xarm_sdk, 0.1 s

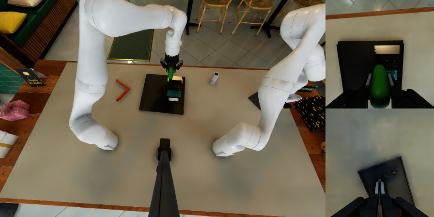R 373 -682 28, 0 -1 -100, -24 97 -1, 2. L 489 -17 175, 3 -1 -100, -7 -100 1, 31. Camera -98 3 805, 45 2 -89, 5 -100 0
right.set_servo_cartesian([373.4, -681.9, 28.1, -179.7, -0.2, -166.0])
right.set_gripper_position(21)
left.set_servo_cartesian([489.2, -16.8, 175.0, 179.6, -1.5, -4.3])
left.set_gripper_position(313)

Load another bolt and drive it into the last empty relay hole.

right.set_servo_cartesian([372.9, -681.9, 29.6, -179.7, -0.2, -166.0])
right.set_gripper_position(2)
left.set_servo_cartesian([489.1, -15.8, 172.0, 179.7, -1.5, -4.3])
left.set_gripper_position(216)
